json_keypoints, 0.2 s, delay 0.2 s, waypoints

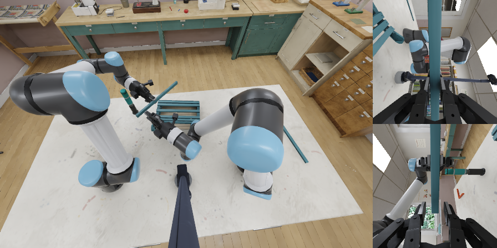R 280 134 301, 71 70 1, 1 0 -100, 36. L 395 123 301, -71 -71 0, 0 0 100, 18. Camera -94 -7 847, 49 -6 -87, -11 -99 0
{"right": {"points": [194.4, 49.4, 299.9, 279.4, 133.9, 328.7, 279.8, 134.1, 272.8]}, "left": {"points": [480.3, 208.1, 300.4, 395.2, 123.5, 319.7, 395.3, 123.4, 281.5]}}

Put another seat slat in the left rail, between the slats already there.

{"right": {"points": [208.3, 63.8, 300.1, 293.3, 148.3, 328.9, 293.6, 148.5, 273.0]}, "left": {"points": [480.3, 207.9, 300.5, 395.3, 123.3, 310.9, 395.3, 123.2, 290.6]}}
